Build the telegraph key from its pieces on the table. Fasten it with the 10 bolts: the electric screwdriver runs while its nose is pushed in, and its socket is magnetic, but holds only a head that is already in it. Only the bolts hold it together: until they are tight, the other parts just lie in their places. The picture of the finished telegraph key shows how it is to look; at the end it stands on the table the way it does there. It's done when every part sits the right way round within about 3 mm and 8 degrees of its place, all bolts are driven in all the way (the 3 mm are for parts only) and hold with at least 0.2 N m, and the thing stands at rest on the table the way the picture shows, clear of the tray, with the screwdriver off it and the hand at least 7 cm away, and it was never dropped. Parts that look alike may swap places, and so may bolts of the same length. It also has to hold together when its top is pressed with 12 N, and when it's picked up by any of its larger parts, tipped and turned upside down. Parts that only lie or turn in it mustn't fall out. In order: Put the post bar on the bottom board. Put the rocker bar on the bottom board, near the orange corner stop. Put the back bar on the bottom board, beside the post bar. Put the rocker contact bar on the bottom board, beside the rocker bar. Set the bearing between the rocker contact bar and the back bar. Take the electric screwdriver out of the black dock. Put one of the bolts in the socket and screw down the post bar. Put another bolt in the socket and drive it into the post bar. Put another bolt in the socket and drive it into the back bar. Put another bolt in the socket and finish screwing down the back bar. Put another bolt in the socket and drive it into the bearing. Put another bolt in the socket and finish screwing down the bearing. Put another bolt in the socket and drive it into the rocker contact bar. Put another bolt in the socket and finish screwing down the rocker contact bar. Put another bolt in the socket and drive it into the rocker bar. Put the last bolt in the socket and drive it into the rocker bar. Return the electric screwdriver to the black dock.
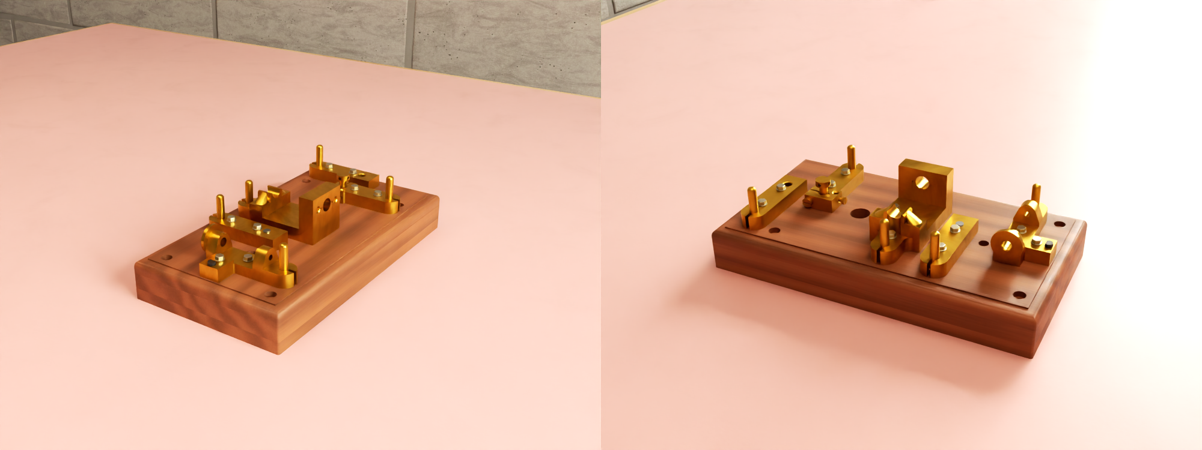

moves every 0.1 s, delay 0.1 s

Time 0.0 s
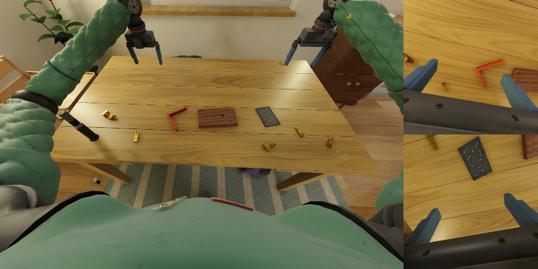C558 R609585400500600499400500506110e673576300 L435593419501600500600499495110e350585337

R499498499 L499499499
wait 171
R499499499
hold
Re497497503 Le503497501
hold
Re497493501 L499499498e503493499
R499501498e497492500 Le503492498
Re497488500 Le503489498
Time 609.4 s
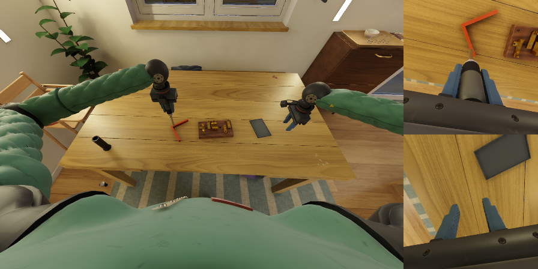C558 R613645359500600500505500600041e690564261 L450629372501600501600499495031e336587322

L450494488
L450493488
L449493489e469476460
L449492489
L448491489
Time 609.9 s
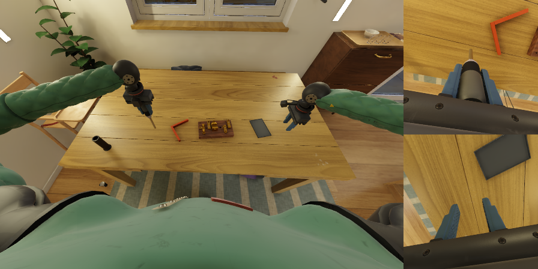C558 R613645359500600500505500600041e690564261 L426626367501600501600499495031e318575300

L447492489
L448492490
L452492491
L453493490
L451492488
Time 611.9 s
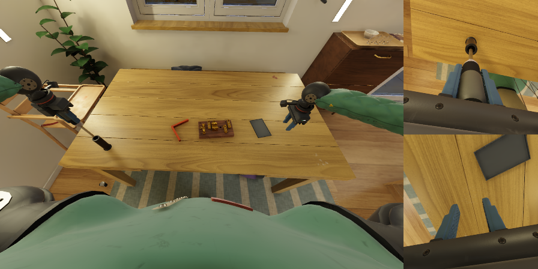C558 R614645360500600500505500600041e691564262 L350624353501600501600499495031e303534240

hold
L501498499
hold
hold
hold
hold
R501499499
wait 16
L501499499
L501504498
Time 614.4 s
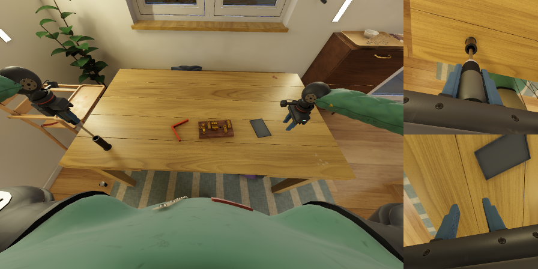C558 R614645360500600500505500600041e691564262 L350624353501600501600499495031e303534240

L502510497
L502515498
L502520498
L501524498
L500526498
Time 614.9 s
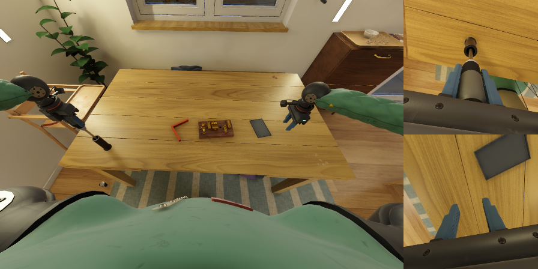C558 R614645360500600500505500600041e691564262 L350636353501600501600499495031e303536243

L500527499
L501526499
L501526499
L501524498
L501519498
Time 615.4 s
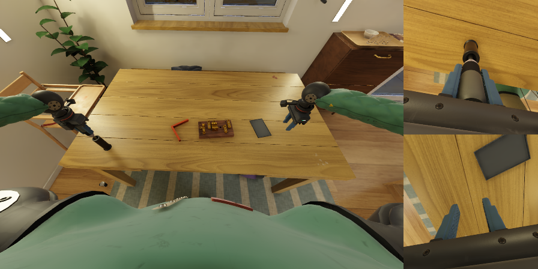C558 R614645360500600500505500600041e691564262 L350650353501600501600499495031e303541248

L500510499
L500503499
hold
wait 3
L501498499
L501500499
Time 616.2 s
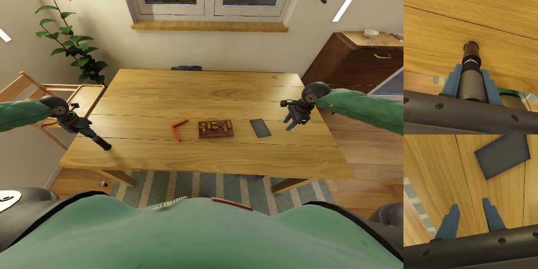C558 R614645360500600500505500600041e691564262 L350653353501600501600499495031e303542249

L502501498
L501501499
L501501499
L501501499
L500500499
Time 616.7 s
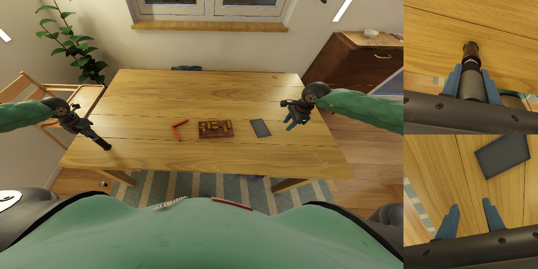C558 R614645360500600500505500600041e691564262 L351655353501600501600499495031e303542249

L500497499
hold
hold
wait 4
L500498499500500500519
hold
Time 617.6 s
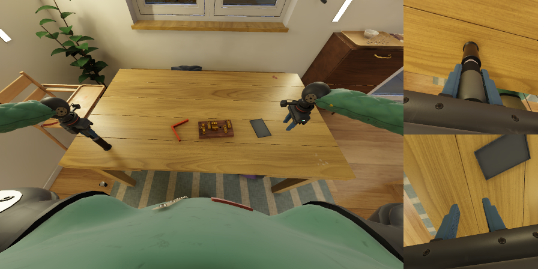C558 R614645360500600500505500600041e691564262 L350655353501600501600499495031e303542249

hold
hold
hold
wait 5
L501497498500499500504
L501493499
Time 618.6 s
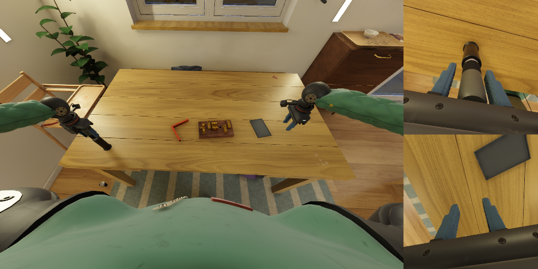C558 R614645360500600500505500600041e691564262 L350655353501600501600499495050e303542249

L501486499
L501477499
L501470500500501500503
L501466500
L500465499
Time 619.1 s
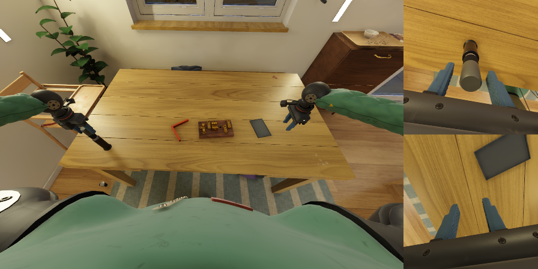C558 R614645360500600500505500600041e691564262 L350641353501600501600499495057e303538246

L501466498
L501468498500500500503
L501476498
L501485499
L501493499
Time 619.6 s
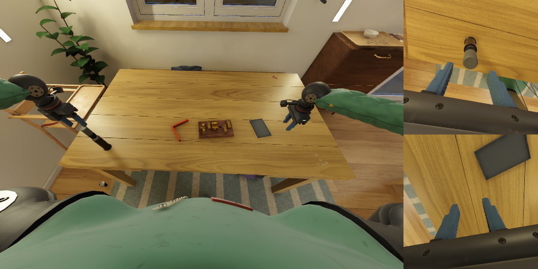C558 R614645360500600500505500600041e690564262 L351628353501600501600499495060e303534242

hold
hold
hold
hold
hold
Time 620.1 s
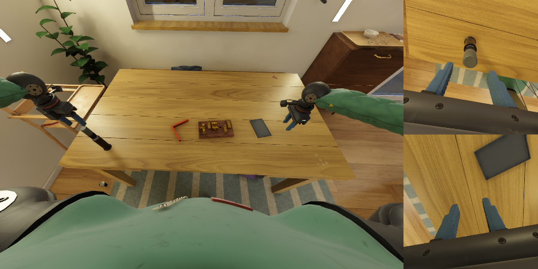C558 R614645360500600500505500600041e691564262 L351628353501600501600499495060e303534241

hold
hold
hold
hold
hold
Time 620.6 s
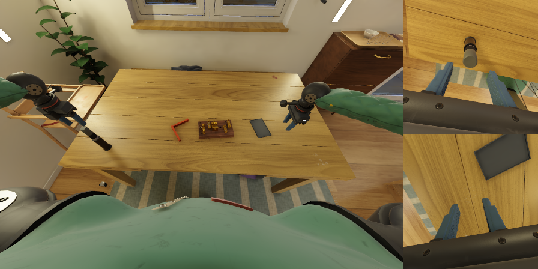C558 R614645360500600500505500600041e691564262 L351628353501600501600499495060e303534241

done
